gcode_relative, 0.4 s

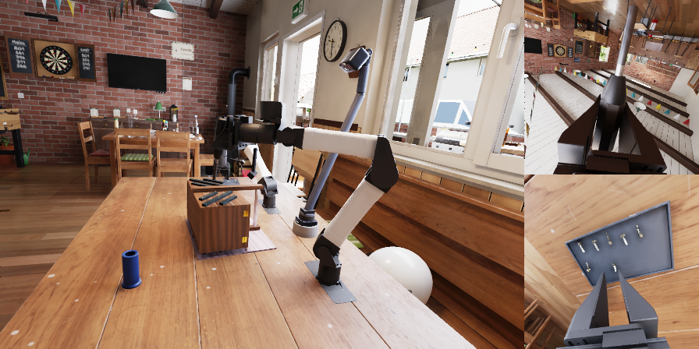R 199 -743 29, 0 -12 -99, 22 97 -12, 22. L 368 60 354, 79 -62 -4, 62 79 -1, 34. Camera 474 923 483, -28 -93 -24, -96 27 7

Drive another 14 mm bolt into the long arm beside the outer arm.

T1 G91 G1 X0.1 Y-0.2 Z-0.3
T2 G91 G1 X-1.4 Y1.0 Z-7.3 A1.0 B1.4 C0.0 S22.7
